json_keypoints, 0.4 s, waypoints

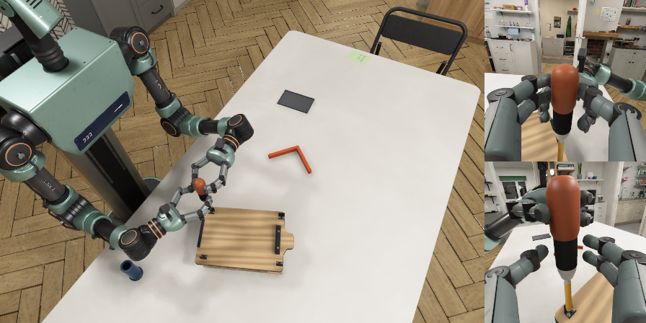R 491 -24 227, 32 95 1, 95 -32 0, 43, tips 0 -30 145, 12 30 147, -12 30 146. L 492 -15 275, 1 -100 -4, -100 -1 1, 27, tips 0 21 145, 12 -23 146, -12 -23 146. Base. Camera 869 -334 1088, -32 46 -83, 86 51 -5
{"right": {"points": [451.8, -137.6, 226.0, 460.5, -13.7, 227.1, 520.6, -34.2, 226.8], "thumb": [0.0, -30.5, 145.2], "index": [11.5, 30.0, 146.5], "middle": [-11.5, 30.1, 146.3]}, "left": {"points": [490.6, 105.1, 280.0, 468.4, -15.1, 275.5, 515.7, -14.5, 275.2], "thumb": [0.0, 21.3, 145.1], "index": [11.5, -23.1, 146.2], "middle": [-11.5, -23.2, 146.3]}, "base": [0.0, 0.0, 0.000]}

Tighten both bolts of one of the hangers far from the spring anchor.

{"right": {"points": [451.8, -137.3, 215.7, 477.3, -19.2, 216.8, 503.8, -28.3, 216.7], "thumb": [0.0, 6.9, 129.5], "index": [11.5, -1.2, 136.8], "middle": [-11.5, -1.0, 136.5]}, "left": {"points": [490.5, 105.1, 269.0, 475.6, -15.0, 264.5, 508.3, -14.6, 264.3], "thumb": [0.0, -10.1, 129.8], "index": [11.5, 5.5, 133.4], "middle": [-11.5, 4.4, 134.4]}, "base": [0.2, 0.1, 0.000]}
